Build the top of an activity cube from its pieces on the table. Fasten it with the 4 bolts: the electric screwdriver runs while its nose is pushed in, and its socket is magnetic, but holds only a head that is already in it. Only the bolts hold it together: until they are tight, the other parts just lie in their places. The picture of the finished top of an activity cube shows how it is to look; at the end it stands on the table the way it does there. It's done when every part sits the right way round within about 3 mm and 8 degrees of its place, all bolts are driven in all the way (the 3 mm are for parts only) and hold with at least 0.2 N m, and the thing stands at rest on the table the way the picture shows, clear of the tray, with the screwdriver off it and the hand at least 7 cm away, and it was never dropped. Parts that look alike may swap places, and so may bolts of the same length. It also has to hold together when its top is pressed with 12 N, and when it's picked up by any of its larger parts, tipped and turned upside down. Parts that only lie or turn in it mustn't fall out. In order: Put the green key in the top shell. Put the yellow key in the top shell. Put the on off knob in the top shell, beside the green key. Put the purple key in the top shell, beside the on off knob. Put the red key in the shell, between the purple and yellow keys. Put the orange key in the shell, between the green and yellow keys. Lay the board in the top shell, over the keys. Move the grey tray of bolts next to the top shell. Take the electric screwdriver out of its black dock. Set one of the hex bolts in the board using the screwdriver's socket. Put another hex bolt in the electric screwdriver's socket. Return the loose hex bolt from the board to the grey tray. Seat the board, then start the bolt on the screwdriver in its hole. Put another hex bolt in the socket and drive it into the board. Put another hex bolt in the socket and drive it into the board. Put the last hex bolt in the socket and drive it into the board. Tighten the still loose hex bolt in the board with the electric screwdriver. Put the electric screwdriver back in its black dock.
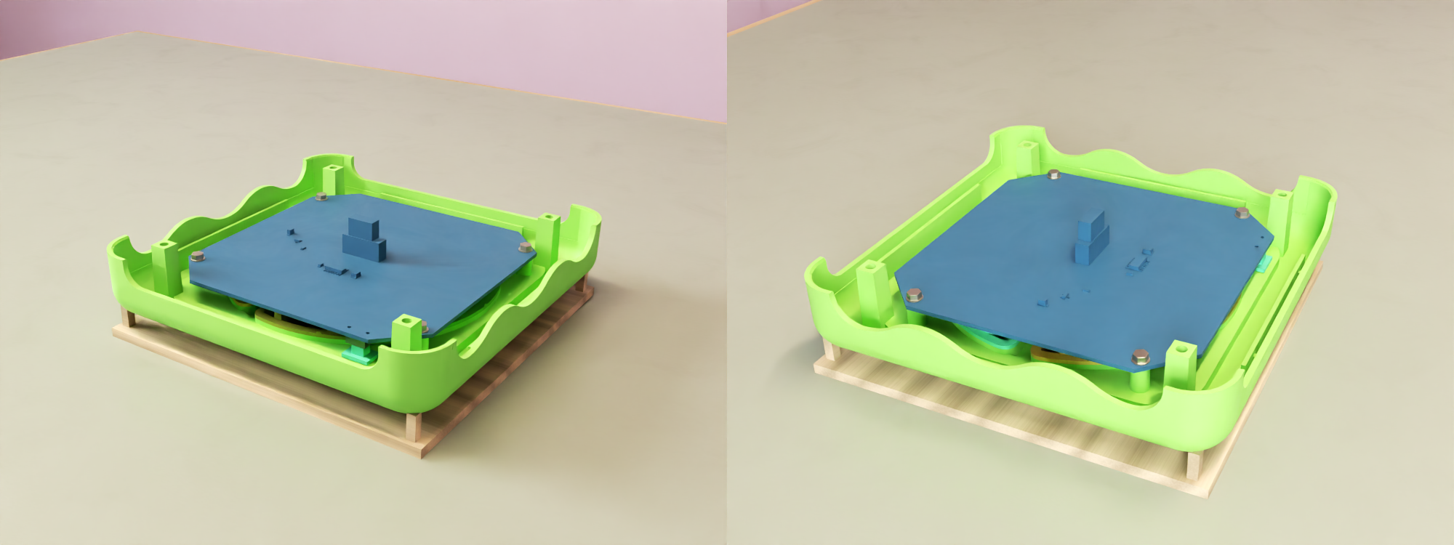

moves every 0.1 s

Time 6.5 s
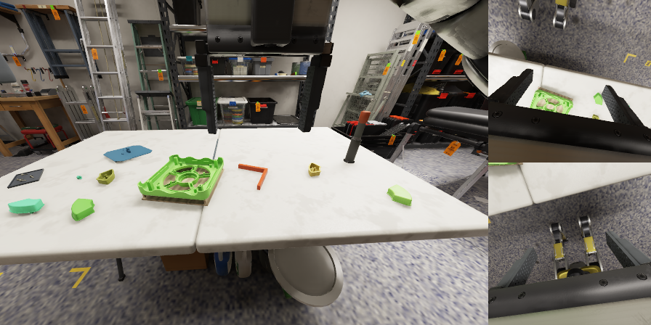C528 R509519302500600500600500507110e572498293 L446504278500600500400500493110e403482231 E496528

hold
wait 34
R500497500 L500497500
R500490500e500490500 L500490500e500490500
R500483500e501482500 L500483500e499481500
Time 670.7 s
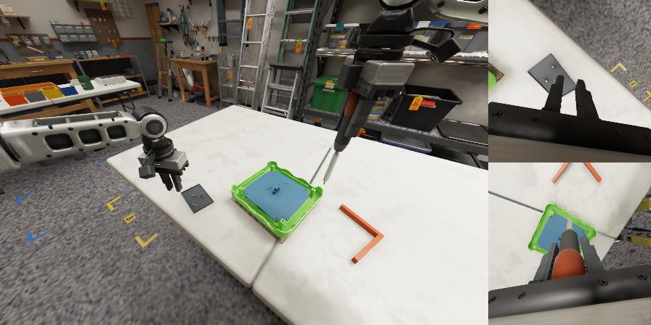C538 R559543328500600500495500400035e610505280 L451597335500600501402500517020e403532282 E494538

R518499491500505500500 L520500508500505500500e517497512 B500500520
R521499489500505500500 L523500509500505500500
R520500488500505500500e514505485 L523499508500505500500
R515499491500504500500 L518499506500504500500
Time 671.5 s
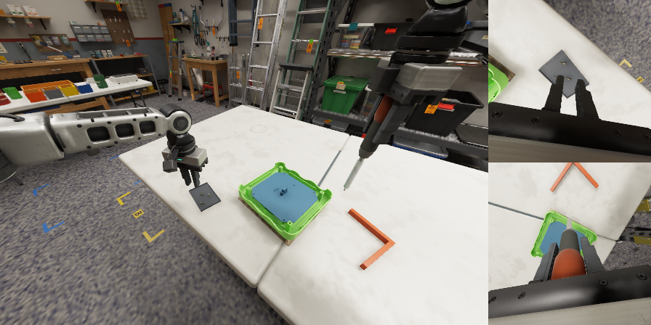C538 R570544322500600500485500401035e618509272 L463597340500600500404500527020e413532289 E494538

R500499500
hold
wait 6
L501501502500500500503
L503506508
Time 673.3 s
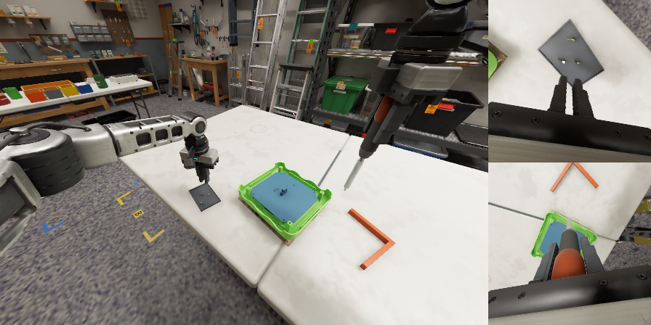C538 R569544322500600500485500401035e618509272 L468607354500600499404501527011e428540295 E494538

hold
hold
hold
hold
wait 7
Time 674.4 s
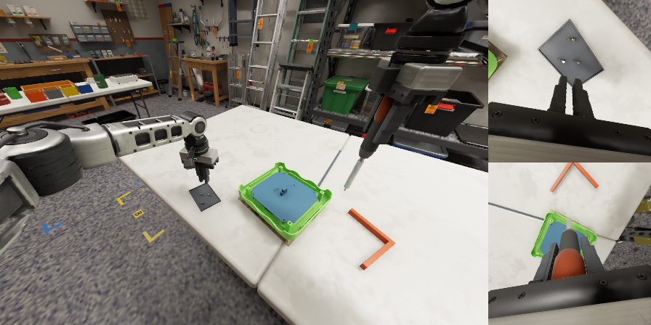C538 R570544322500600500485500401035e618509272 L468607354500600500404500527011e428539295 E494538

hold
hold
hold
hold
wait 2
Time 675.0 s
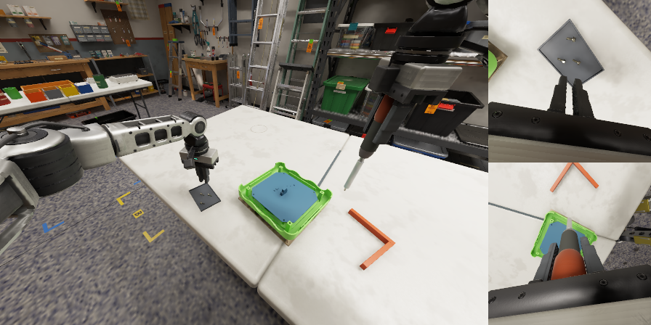C538 R570544322500600500485500401035e618509272 L468607354500600500404500527011e428539295 E494538

hold
hold
hold
hold
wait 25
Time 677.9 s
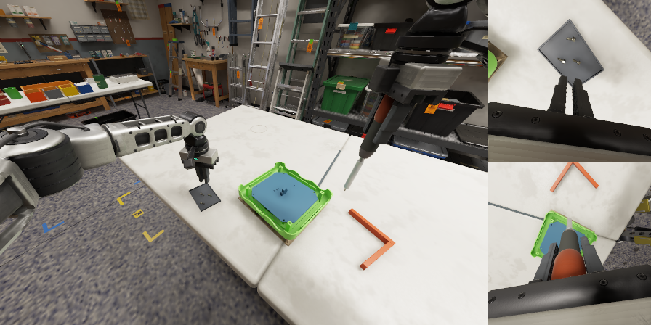C538 R570544322500600500485500401035e618509272 L468607354500600500404500527011e428539295 E494538

R500502504 L500497500500504500500
R499508511 L500493500500511500500
R497514520 L500491497500519500500
R495519527 L500494491500526500500e491493498
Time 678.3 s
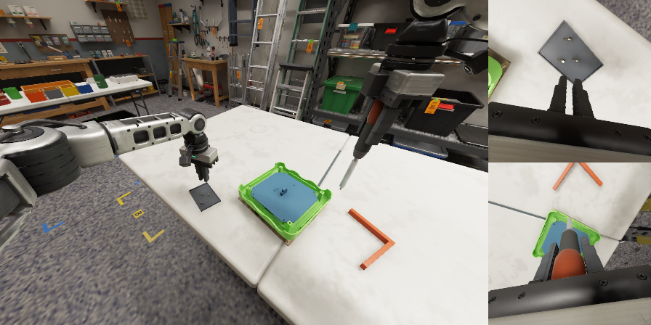C538 R569547327500600500485500401035e616509275 L468604353500600500409500542011e427538295 E494538

R493522532e486501520 L500497486500530500500
R493524535 L501498483500531501500
R494525531 L501499483500532500500
R496527522500501500500 L501501483500532500500
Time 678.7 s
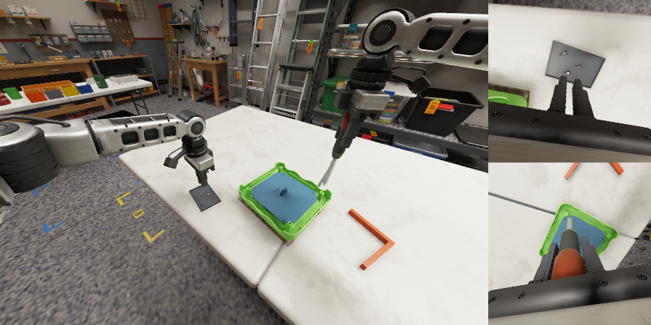C538 R566558341500600500485500401035e610511284 L468603347500600500439500579011e422536293 E494538

R498524513 L501502484500532500500
R500520505 L501504485499532500500
R500513501 L500510489499531500500
R500505499 L500518494500530500500
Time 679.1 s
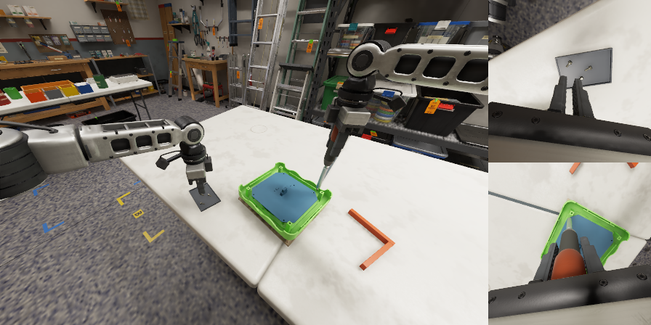C538 R566568344500600500484500401035e609514287 L468606341500600500483500599011e418538291 E494538

L501520497500526500500
L500517499500520500500
L500511500500513500500e502502501
Re499496499 L500505500
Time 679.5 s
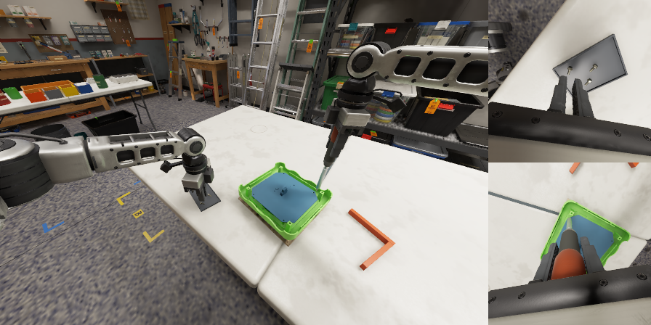C538 R566567344500600500484500401035e609514287 L469613340500600500514500599011e418541292 E494538

hold
hold
hold
hold
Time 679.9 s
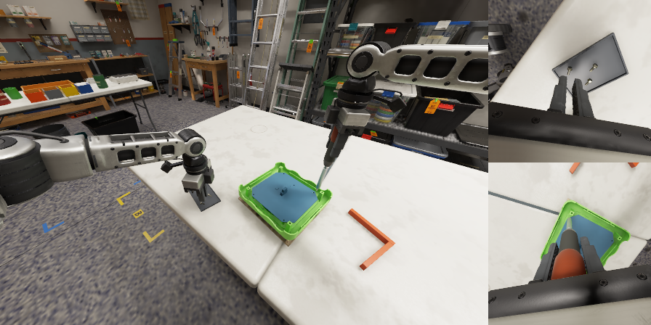C538 R566568344500600500484500401035e609513286 L469613340500600500515500599011e419540292 E494538

hold
hold
hold
hold
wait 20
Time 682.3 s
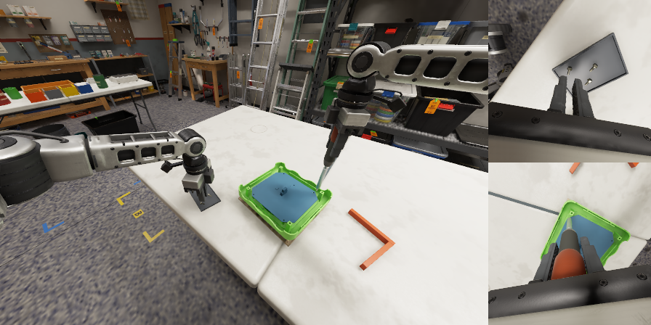C538 R566568344500600500484500401035e609513286 L469613340500600500515500599011e419540292 E494538

hold
hold
hold
hold
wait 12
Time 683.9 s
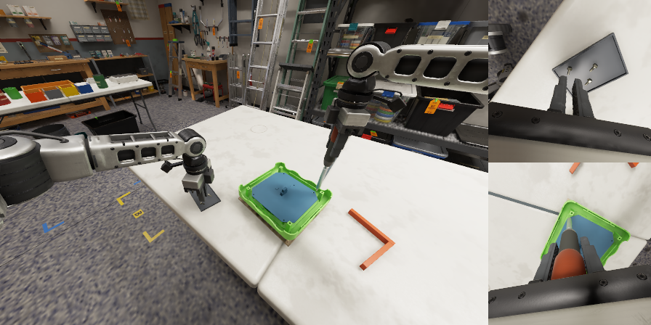C538 R566568344500600500484500401035e609513286 L469613340500600500515500599011e419540292 E494538

hold
hold
hold
hold
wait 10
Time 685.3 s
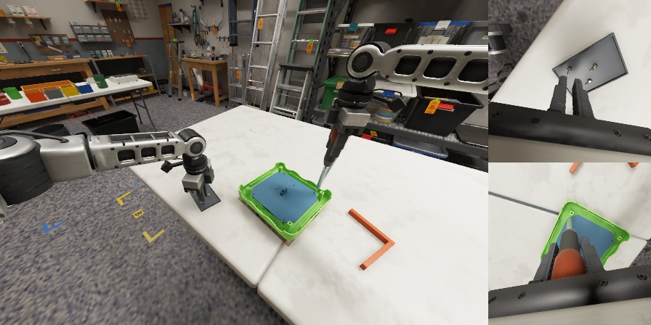C538 R566568344500600500484500401035e609513286 L469613340500600500515500599011e419540292 E494538

hold
hold
hold
hold
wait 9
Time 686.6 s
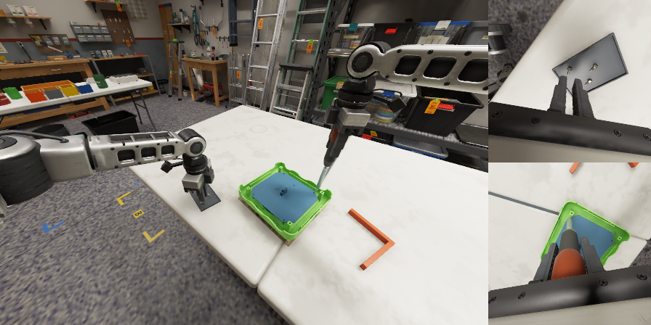C538 R566568344500600500484500401035e609513286 L469613340500600500515500599011e419540292 E494538

hold
hold
hold
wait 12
L500501500
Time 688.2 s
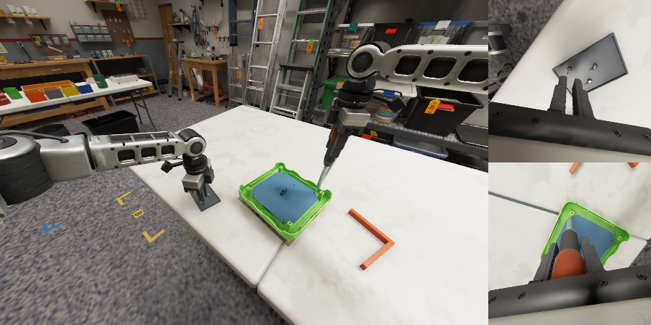C538 R566568344500600500484500401035e609513286 L469613340500600500515500599011e419540292 E494538

R498503501 L500506500
R496508501 L499512500500501500500
R497508501 L499515500
R499504500 L500515499
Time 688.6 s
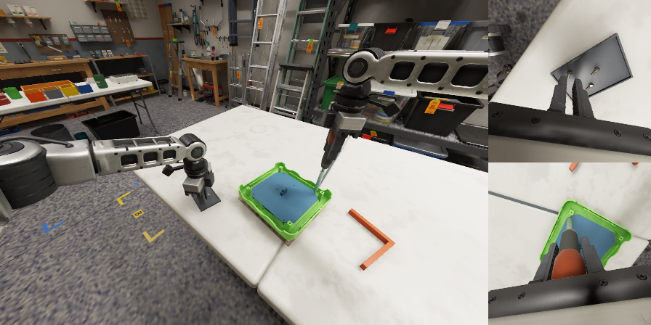C538 R565571345500600500484500401035e608514287 L468617340500600499516501599011e419543292 E494538

R500502499 L500512499
R500502500 L500509500
R500501500
L500502500
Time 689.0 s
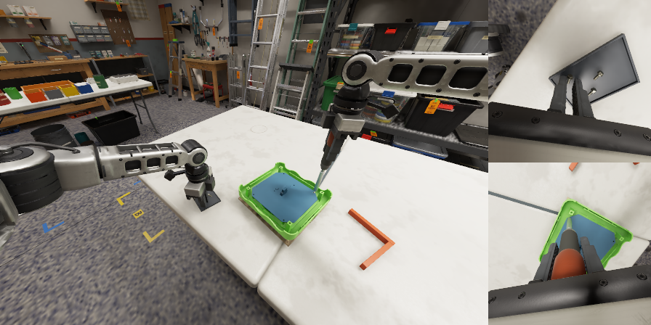C538 R565571345500600500484500401035e608515288 L469621340500600500516500599011e420545292 E494538

hold
L500502500500501500497
hold
L500502500500500500500
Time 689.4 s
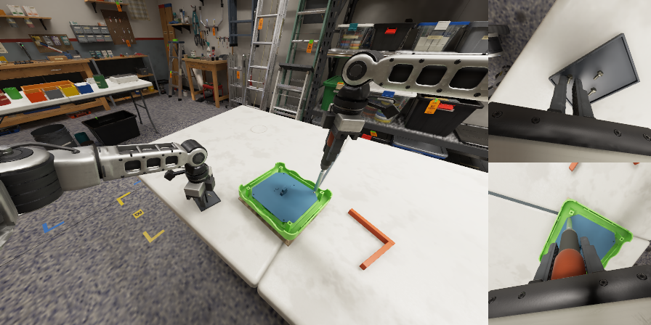C538 R565571345500600500484500401035e609515287 L469621340500600500516500599011e420545292 E494538

L500502500500500500508
hold
L500502500500500500497
hold
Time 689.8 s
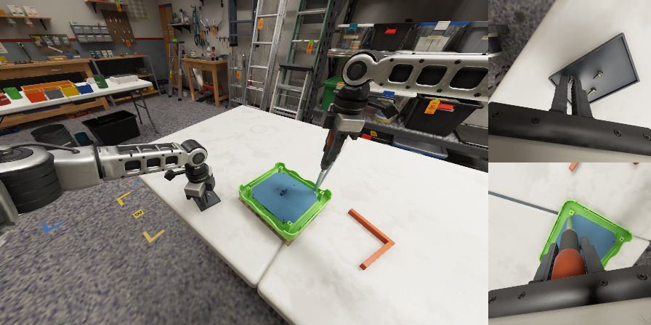C538 R565571345500600500484500401035e609515287 L469621340500600500516500599003e420545292 E494538

hold
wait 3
L499502499500500500496
hold
hold
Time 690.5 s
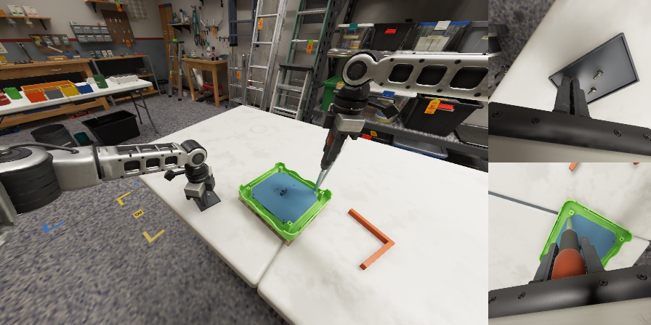C538 R565571345500600500484500401035e609515287 L469621340500600501516499599003e419545292 E494538

L500502500499500501508
hold
hold
hold
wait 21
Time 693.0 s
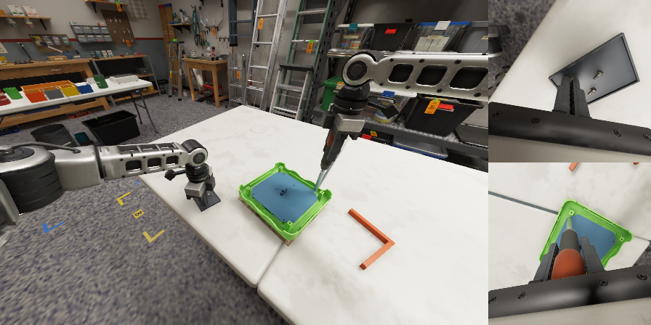C538 R565571345500600500484500401035e609515287 L469621340500600500516500599003e420545292 E494538

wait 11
R499500500
hold
hold
R499500501
hold
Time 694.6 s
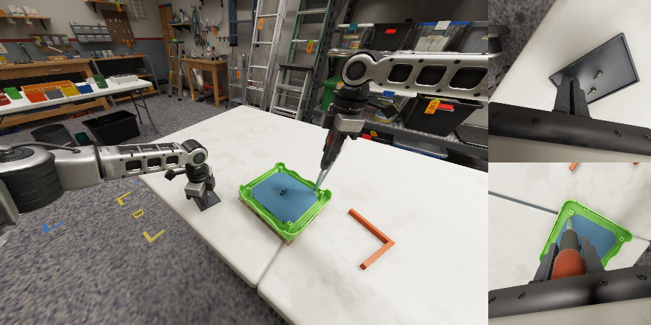C538 R564571345500600500484500401035e608514288 L469621340500600500516500599003e420545292 E494538

R498499501
R497499501
hold
hold
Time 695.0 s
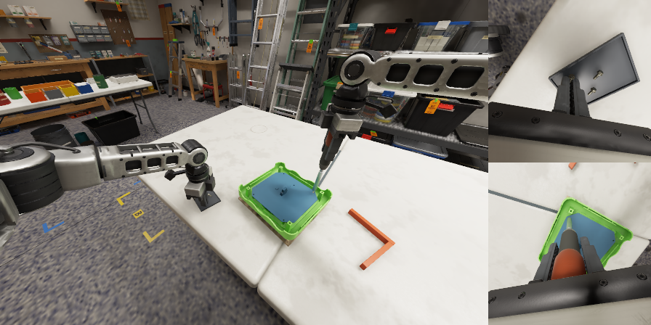C538 R563571345500600500484500401035e608514288 L469621340500600500516500599003e420545292 E494538

hold
R502499500
hold
R501500500
R499501500
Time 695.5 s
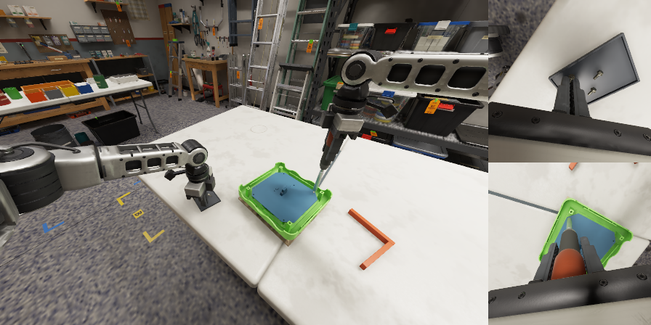C538 R564571345500600500484500401035e608515288 L469621340500600500516500599003e420545292 E494538

hold
hold
hold
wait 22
R500501500
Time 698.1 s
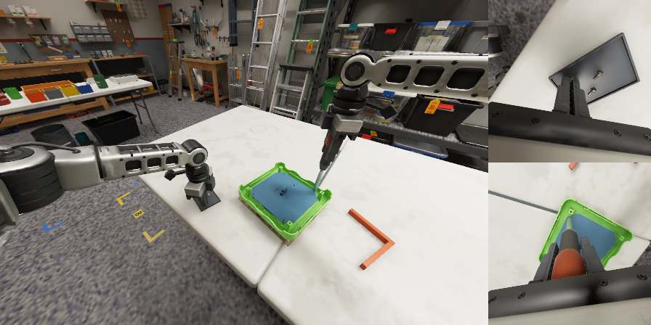C538 R564572345500600500484500401035e608515288 L469621340500600500516500599003e420545292 E494538

R500502500
R500503500
R500503501
hold
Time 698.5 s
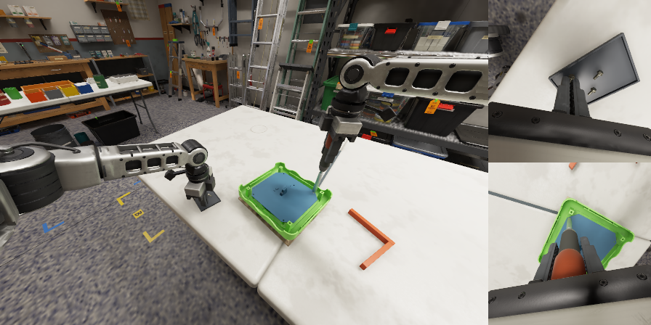C538 R564573345500600500484500401035e608515288 L469621340500600500516500599003e420545292 E494538

hold
R500500500
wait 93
L499501500
R500502500 L500491500
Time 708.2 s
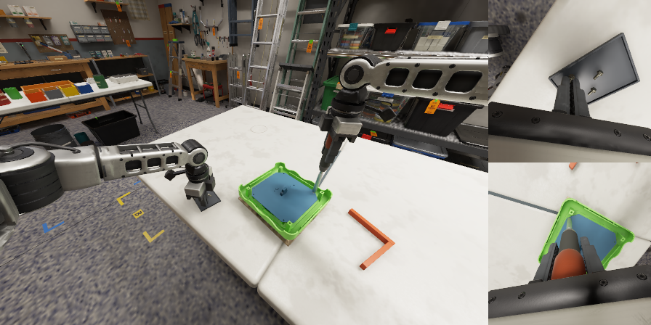C538 R564573345500600500484500401035e608515288 L469621340500600500516500599003e420545292 E494538

R500503500 L500478500501502499500
R500505500 L502464501503512498500
R500506500 L505458501505522497500
R500506500 L514467502507527497500
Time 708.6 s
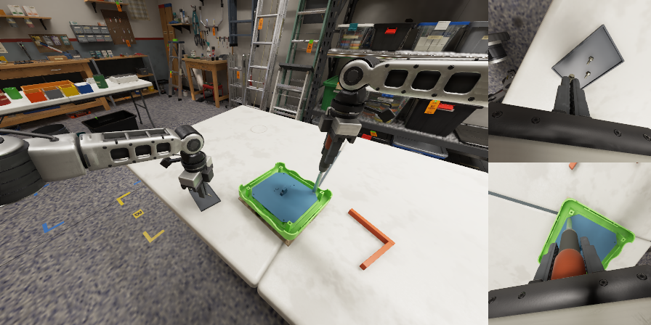C538 R564574345500600500484500401035e608516288 L470607341503600504533495594003e416539291 E494538

L522483502509529498500e501490501
L529493502510530499500
L532497502510530499500
R500503500 L533500502510530499500
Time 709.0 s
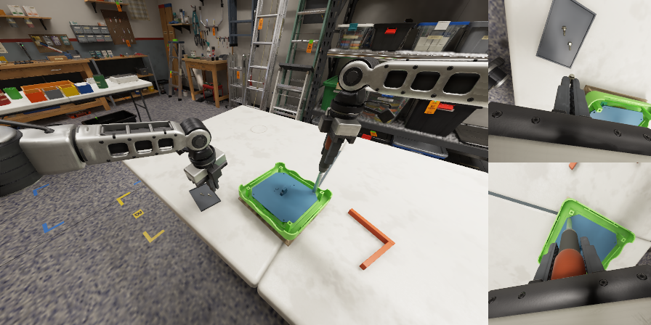C538 R564574345500600500484500401035e608516288 L481602341509598516571482568003e418536292 E494538

L533500501511529500500
L534499501512529501500
R500503500 L534499501512529502500e515497506
L533499502513529503500
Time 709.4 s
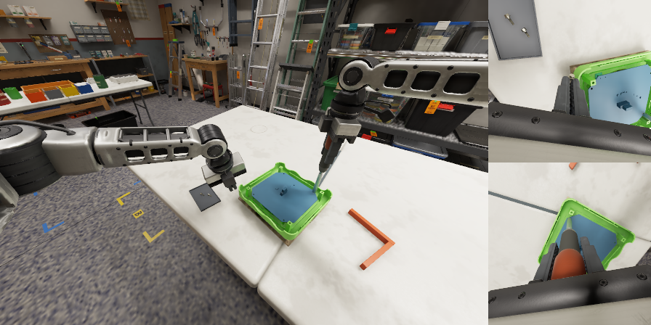C538 R564574345500600500484500401035e608516288 L496602342517595526593475527003e424537294 E494538

L533498502514528504500
R500501500 L533499501514527505500
L533499501514527505500
R500501500 L532498501515528505500
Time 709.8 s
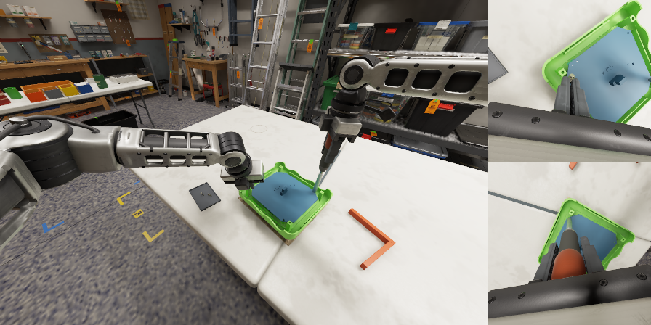C538 R564573345500600500484500401035e608515288 L511601342524590537596482481003e432536296 E494538

L532499501515528505500
L532501501514526505500
L531505502513523504500
L522514503508515502500e517506502
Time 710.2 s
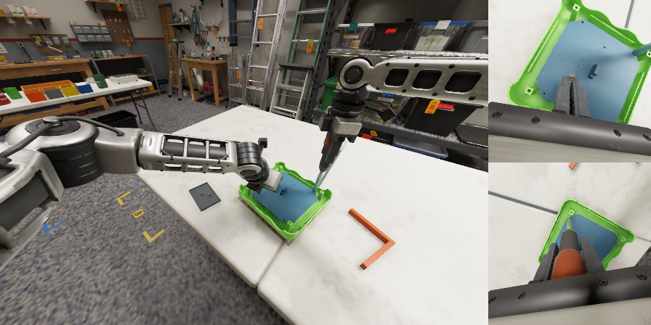C538 R564573345500600500484500401035e608515288 L525601343534583544581498442003e440537298 E494538

L512522504503507501500
L504519503501502500500
L500512502
L499506501
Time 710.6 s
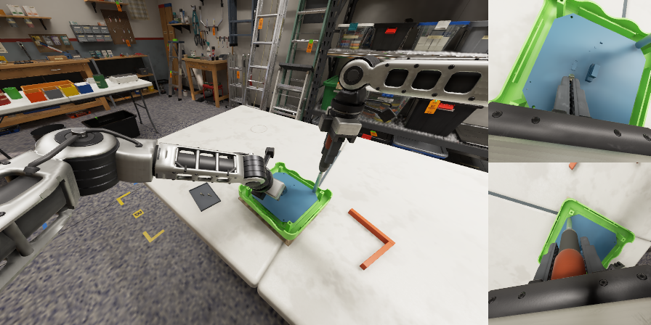C538 R564573345500600500484500401035e608515288 L528609344536582545578500437003e443541298 E494538

L500502500
hold
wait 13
R500499500
R500495500
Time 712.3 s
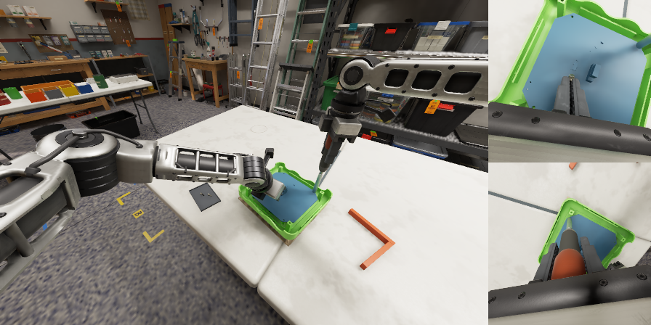C538 R564573345500600500484500401035e608516288 L528609344536582545578500437003e443541298 E494538

R500490500
R500487500
R500490500
R500495501
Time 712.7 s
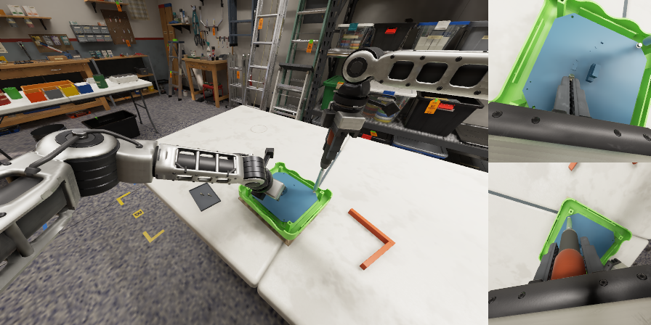C538 R564570344500600500484500401035e608514288 L528609344536582545578500437003e443541298 E494538

hold
hold
hold
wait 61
R499495500 L499497500501500499500
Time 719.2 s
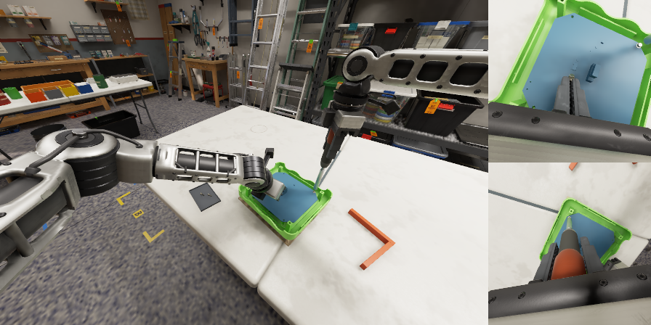C538 R564569345500600500484500401035e608514288 L528609344536582545578500437003e443541298 E494538

R496486500 L499486501504500497500
R487479499e491488502 L492476502509499492500
R472478498 L474476501516499487500
R460480498 L460479499521500483500
